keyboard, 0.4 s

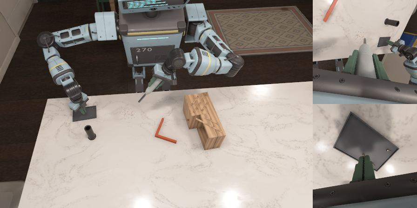R -458 1118 778, 2 100 0, 52 -1 85, 2. L -21 863 765, -54 84 -5, -84 -54 -8, 32. Base. Camera 1166, -1 80 60, 100 1 0

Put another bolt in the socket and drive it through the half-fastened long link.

R> d46 r13 s25 k2 q32 l5 x2 L> x31
